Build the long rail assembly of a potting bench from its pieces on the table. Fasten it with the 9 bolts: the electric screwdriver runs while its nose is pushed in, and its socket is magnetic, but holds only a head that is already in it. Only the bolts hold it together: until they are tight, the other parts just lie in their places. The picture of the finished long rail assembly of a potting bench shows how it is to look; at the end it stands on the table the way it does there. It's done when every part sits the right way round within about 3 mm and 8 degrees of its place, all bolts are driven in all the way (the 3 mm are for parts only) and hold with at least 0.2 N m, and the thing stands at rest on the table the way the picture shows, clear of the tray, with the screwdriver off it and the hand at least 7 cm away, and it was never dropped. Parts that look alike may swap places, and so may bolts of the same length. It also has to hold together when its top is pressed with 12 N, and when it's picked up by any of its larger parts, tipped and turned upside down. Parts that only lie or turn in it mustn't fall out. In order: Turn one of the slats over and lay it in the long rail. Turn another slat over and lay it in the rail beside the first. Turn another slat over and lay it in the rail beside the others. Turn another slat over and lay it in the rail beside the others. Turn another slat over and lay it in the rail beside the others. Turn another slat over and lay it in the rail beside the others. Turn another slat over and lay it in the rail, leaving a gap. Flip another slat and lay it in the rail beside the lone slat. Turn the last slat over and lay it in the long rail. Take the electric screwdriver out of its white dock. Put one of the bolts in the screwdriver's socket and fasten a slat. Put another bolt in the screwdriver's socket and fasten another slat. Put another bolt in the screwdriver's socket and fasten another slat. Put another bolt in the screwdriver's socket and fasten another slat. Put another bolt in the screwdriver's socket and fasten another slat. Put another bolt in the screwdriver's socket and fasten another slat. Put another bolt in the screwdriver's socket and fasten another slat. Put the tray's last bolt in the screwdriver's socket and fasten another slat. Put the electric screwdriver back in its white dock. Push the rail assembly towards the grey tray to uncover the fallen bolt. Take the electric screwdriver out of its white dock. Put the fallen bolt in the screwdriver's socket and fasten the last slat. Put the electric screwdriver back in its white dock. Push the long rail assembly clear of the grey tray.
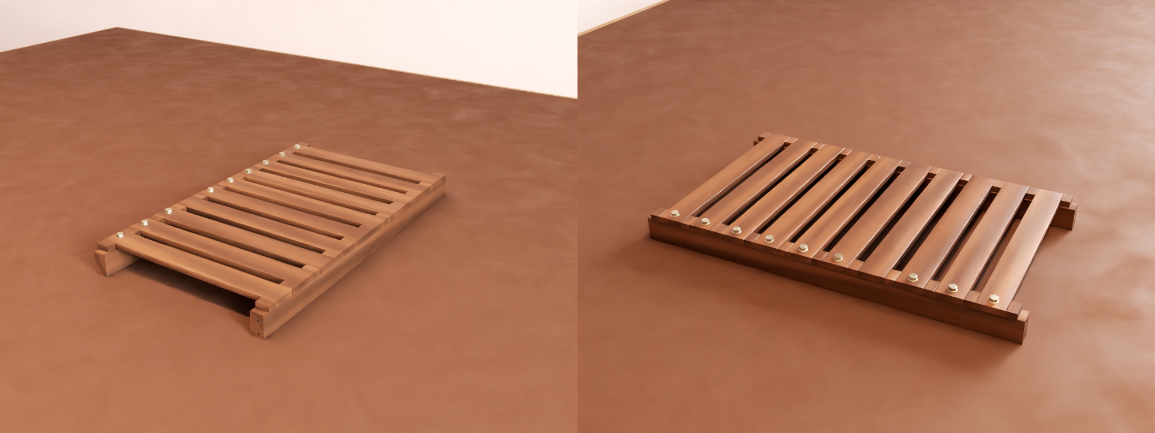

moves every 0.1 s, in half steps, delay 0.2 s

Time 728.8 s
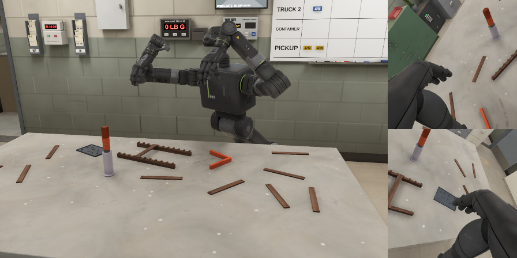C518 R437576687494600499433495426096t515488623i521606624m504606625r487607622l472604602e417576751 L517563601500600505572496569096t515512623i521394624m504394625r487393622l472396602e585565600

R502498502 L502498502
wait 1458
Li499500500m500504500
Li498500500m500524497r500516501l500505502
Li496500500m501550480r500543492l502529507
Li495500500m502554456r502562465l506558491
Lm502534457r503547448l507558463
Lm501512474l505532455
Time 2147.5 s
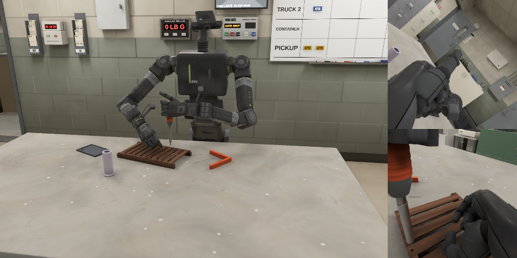C518 R455644622556582489519474405006t517532606i518562608m506543574r490540566l479539560e403616717 L455596642421489560558517580000t568406580i521461570m505468560r489469560l472459571e568627679

hold
hold
hold
hold
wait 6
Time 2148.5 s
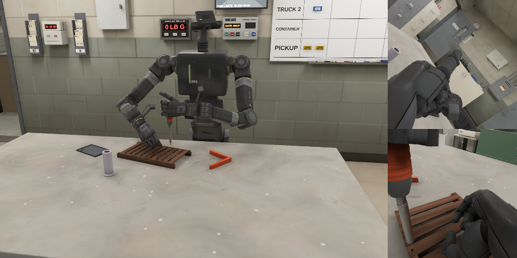C518 R455644622556582489519474405006t517532606i518562608m506543574r490540566l479539560e403616717 L455596642421489560558517580000t568406580i521461570m505468560r489469560l472459571e568627679

hold
hold
hold
hold
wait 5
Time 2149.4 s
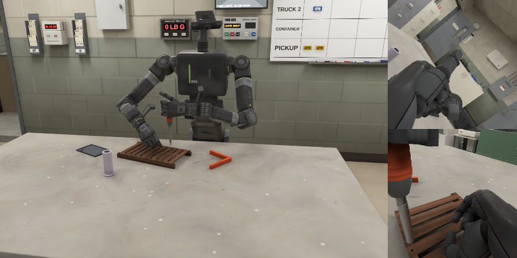C518 R455644622556582489519474405006t517532606i518562608m506543574r490540566l479539560e403616717 L455596642421489560558517580000t568406580i521461570m505468560r489469560l472459571e568627679

hold
hold
hold
hold
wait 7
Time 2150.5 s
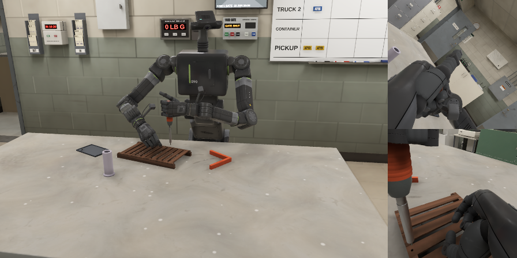C518 R455644622556582489519474405006t517532606i518562608m506543574r490540566l479539560e403616717 L455596642421489560558517580000t568406580i521461570m505468560r489469560l472459571e568627679

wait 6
L502498502
L502506502
L502512504
L502512502
L502508502
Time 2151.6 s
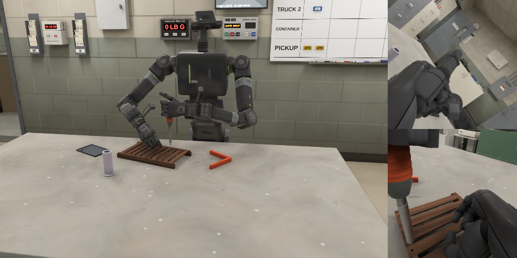C518 R455644622556582489519474405006t517532606i518562608m506543574r490540566l479539560e403616717 L455597642421489560558517580000t568406580i521461570m505468560r489469560l472459571e568628679

L504508500
L504506502
L502504502
L502502502
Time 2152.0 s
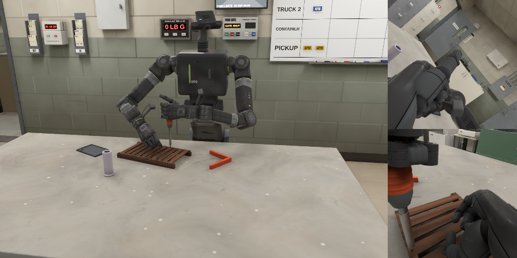C518 R455644622556582489519474405006t517532606i518562608m506543574r490540566l479539560e403616717 L455599642421489560558517580000t568406580i521461570m505468560r489469560l472459571e567629681

L504502500
hold
L504498502
L504498504
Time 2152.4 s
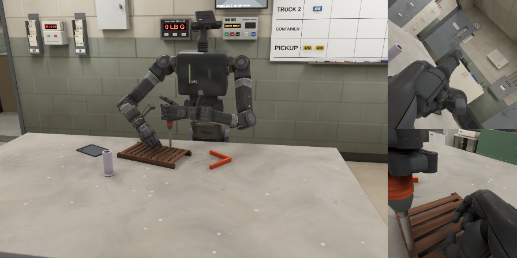C518 R455644622556582489519474405006t517532606i518562608m506543574r490540566l479539560e403616717 L455601642421489560558517580000t568406580i521461570m505468560r489469560l472459571e567629681

L502500504
L500500504
hold
L498498500
